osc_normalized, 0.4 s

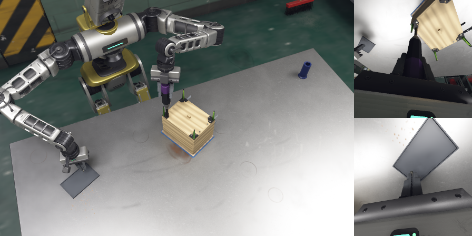R 389 -346 811, 11 8 -99, -34 -93 -11, 2. L 410 73 1071, 25 -19 -95, 62 78 1, 34. Base. Camera 1176 -326 2148, -49 29 -82, 52 85 -1

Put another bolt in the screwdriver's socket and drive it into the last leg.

[0.064, 0.219, 0.078, 0.169, -0.280, 0.299, 0.99, -0.001, 0.000, -0.006, 0.000, 0.000, 0.000, 0.57, 0.000, 0.000, 0.000]
